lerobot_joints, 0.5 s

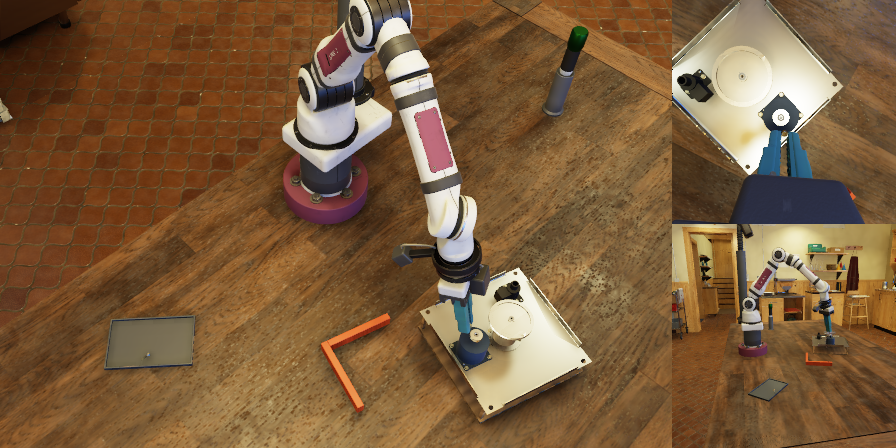R joints 19 28 104 3 45 -65, 427 -108 902, 22 9 -97, 40 -92 0, 6. Camera 673 -657 1880, -42 44 -79, 70 71 2
{"j1.pos": 19.3, "j2.pos": 27.7, "j3.pos": 104.0, "j4.pos": 3.0, "j5.pos": 45.1, "j6.pos": -65.4, "grip.pos": 8}

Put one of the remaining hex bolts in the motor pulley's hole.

{"j1.pos": 18.0, "j2.pos": 30.4, "j3.pos": 100.9, "j4.pos": 3.3, "j5.pos": 46.9, "j6.pos": -71.3, "grip.pos": 5}
